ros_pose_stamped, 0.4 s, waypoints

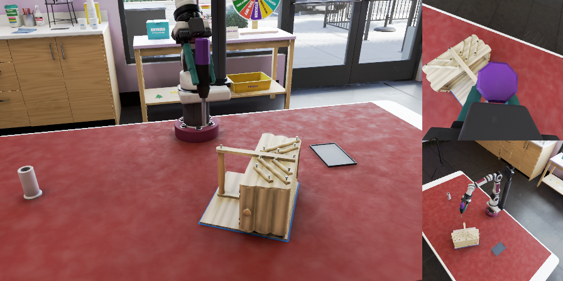R 416 -32 338, 55 11 -83, 26 -96 5, 31. Camera 1202 -152 570, -88 15 -45, 18 98 -2
pose: {position: {x: 0.4160, y: -0.0315, z: 0.3379}, orientation: {x: -0.946, y: -0.135, z: -0.293, w: 0.016}}
gripper: {position: 0.0314}

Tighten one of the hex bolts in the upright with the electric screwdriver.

pose: {position: {x: 0.4253, y: 0.0084, z: 0.2984}, orientation: {x: -0.950, y: -0.167, z: -0.258, w: 0.045}}
gripper: {position: 0.0000}
